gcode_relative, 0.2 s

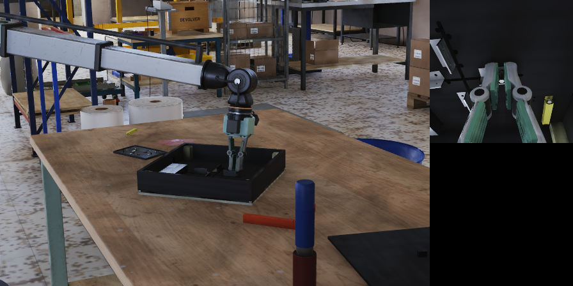R 772 -716 45, -13 -7 -99, 67 -75 -4, 6. Base. Camera 24 -2420 583, 36 90 -25, 92 -38 -2

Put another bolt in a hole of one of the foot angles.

G91 G1 X0.0 Y0.0 Z-1.3 A0.0 B0.0 C0.0 S0.1
